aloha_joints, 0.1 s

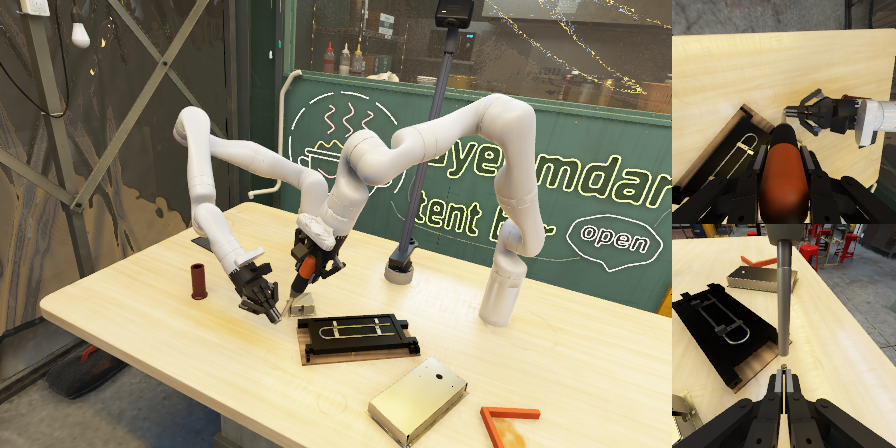R joints -51 65 -56 113 -10 24 106, 495 -196 847, 13 79 -60, 99 -17 0, 2. L joints 26 39 -12 64 -15 69 -20, 514 -92 1029, -8 -39 -92, -16 -90 40, 35. Camera 1173 251 1484, -83 -36 -42, -43 90 8
[0.458, 0.672, -0.206, 1.121, -0.264, 1.200, -0.354, 0.41, -0.882, 1.136, -0.970, 1.972, -0.183, 0.422, 1.842, 0.02]

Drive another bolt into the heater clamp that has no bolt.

[0.463, 0.681, -0.206, 1.122, -0.264, 1.188, -0.354, 0.30, -0.883, 1.136, -0.970, 1.972, -0.183, 0.422, 1.842, 0.00]
